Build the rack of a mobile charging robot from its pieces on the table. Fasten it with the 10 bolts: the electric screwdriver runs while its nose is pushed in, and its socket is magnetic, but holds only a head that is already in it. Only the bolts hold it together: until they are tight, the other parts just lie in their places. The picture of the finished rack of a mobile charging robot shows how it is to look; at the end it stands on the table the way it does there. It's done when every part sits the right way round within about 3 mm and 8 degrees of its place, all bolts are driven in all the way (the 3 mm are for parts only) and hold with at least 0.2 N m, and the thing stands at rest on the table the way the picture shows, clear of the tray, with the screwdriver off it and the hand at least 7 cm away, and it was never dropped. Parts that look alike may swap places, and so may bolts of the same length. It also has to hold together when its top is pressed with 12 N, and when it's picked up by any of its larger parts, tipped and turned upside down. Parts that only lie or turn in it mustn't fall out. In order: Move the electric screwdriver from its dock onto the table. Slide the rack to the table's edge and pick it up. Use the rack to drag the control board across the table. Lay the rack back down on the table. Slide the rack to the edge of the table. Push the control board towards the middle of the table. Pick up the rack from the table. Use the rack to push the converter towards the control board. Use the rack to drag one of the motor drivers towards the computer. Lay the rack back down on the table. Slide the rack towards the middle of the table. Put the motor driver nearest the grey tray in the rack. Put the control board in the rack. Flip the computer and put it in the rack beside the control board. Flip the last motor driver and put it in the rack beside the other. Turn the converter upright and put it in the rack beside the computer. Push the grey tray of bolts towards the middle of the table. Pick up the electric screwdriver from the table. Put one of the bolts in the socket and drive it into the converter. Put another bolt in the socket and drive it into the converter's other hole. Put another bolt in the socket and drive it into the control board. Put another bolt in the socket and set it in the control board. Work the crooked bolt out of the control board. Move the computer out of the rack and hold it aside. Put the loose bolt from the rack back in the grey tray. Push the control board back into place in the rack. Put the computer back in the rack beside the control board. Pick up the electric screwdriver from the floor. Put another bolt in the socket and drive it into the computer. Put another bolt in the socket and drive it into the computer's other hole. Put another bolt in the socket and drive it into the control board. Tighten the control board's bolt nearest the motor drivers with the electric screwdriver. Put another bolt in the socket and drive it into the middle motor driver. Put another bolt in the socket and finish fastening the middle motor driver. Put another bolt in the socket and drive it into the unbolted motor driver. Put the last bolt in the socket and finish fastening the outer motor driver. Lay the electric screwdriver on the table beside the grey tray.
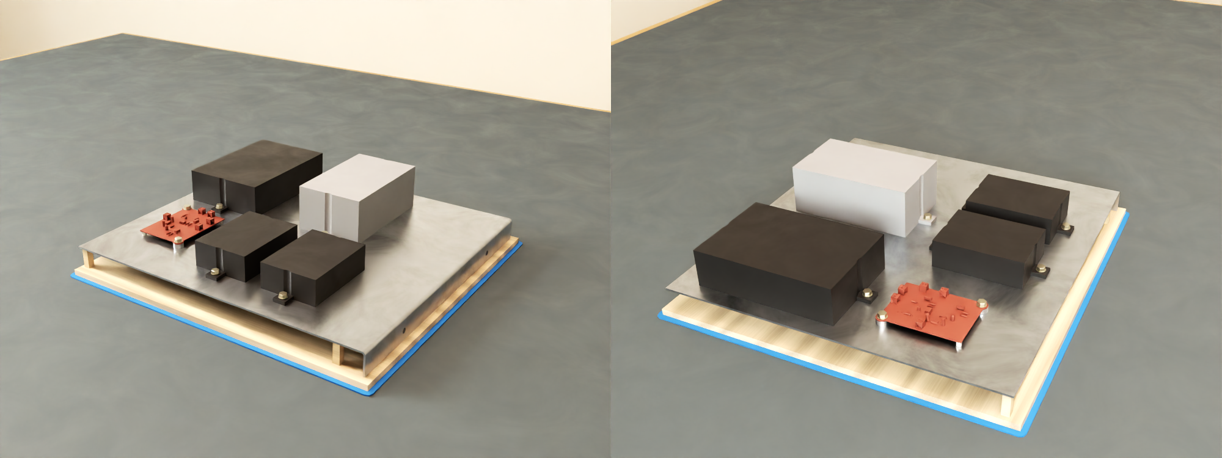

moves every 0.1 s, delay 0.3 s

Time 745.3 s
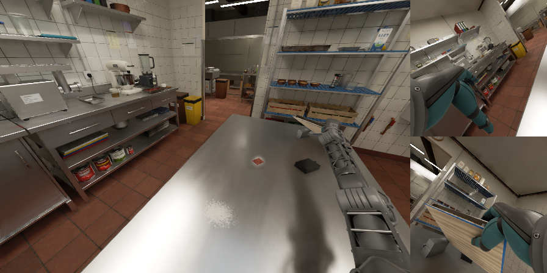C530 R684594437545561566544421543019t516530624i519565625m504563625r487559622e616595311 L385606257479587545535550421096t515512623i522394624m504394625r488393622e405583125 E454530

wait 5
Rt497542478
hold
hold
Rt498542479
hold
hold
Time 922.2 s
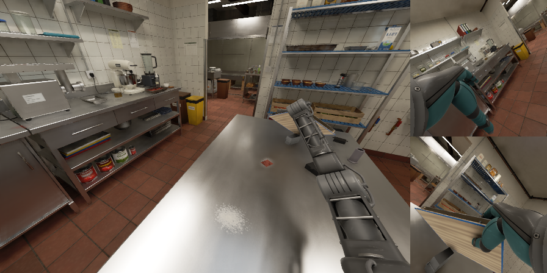C530 R638573443546578543548438562019t515530623i522565626m508563626r487561623e605587323 L386576256478587545536550421096t515512623i522394624m504394625r488393622e407567126 E454530

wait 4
Rt502533486
hold
hold
hold
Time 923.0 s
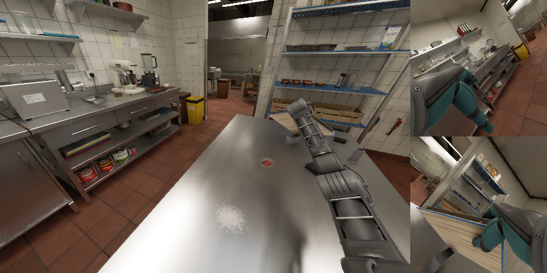C530 R638573443546578543548438562019t515530623i521565626m505563626r487561623e605587323 L386576256478587545536550421096t515512623i522394624m504394625r488393622e407567126 E454530

Rm500479489
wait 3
Ri499462481
hold
Rt501533486
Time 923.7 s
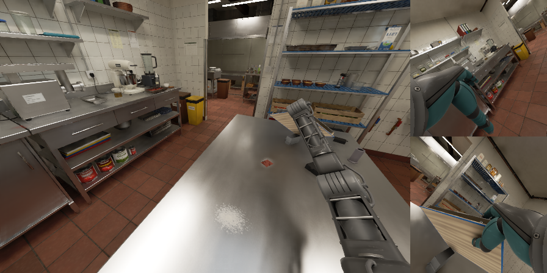C530 R638573443545578543549438562019t515530623i520565626m500562625r487560622e605587323 L386576256478587545536550421096t515512623i522394624m504394625r488393622e408567126 E454530

hold
Rm505480490
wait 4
Rm505479490
Rm505479489
Rr501494498
Rt500533485i499462480m506479489
hold
R498504497t500533486m503479490 B502501500
